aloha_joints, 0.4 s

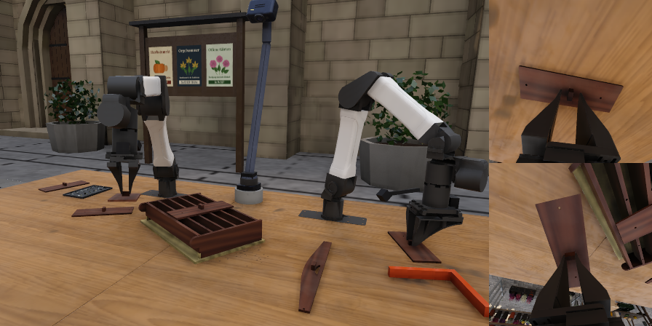R joints 22 31 62 76 90 -14, 443 -158 133, 18 7 -98, -58 82 -5, 16. L joints -64 8 120 53 90 44, 199 514 22, 0 -1 -100, -95 -32 0, 31. Camera 1119 433 368, -91 -37 -19, -38 93 1
[-1.118, 0.136, 2.087, 0.926, 1.566, 0.775, 0.41, 0.381, 0.533, 1.083, 1.326, 1.571, -0.239, 0.22]

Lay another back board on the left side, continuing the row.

[-1.118, 0.136, 2.087, 0.926, 1.566, 0.775, 0.41, 0.508, 0.600, 1.013, 1.380, 1.573, 0.274, 0.15]
